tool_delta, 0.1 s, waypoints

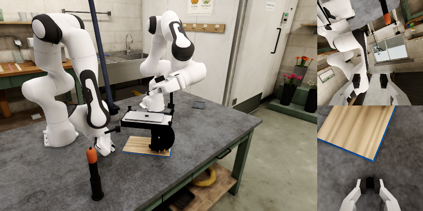R -235 617 828, 57 81 14, 24 0 -97, 14. L -31 287 781, -88 29 -37, 27 -33 -90, 37. Camera 649, 1 41 91, 100 -2 0

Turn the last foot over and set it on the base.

R477507474500500500494 L500500500500501500500
